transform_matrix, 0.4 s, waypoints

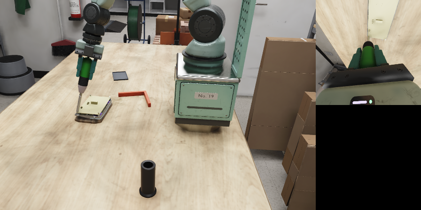R 441 21 181, 23 22 -95, -95 -15 -26, 36. Camera 110 936 563, 5 -88 -47, -100 -7 3
matrix: 0.199 -0.954 0.226 0.441 -0.964 -0.148 0.221 0.021 -0.177 -0.262 -0.949 0.181; gripper: 0.036

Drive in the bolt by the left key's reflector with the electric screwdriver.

matrix: 0.224 -0.914 0.340 0.417 -0.942 -0.113 0.316 0.005 -0.250 -0.391 -0.886 0.181; gripper: 0.026
